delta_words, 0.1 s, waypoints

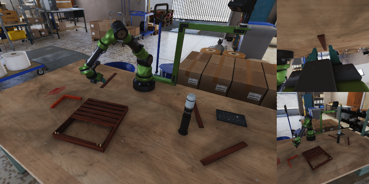R -270 528 962, 21 71 67, -96 0 29, 40. Camera 586, 0 54 84, 100 -1 0

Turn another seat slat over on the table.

R left 1 down 3 near 1 close 4
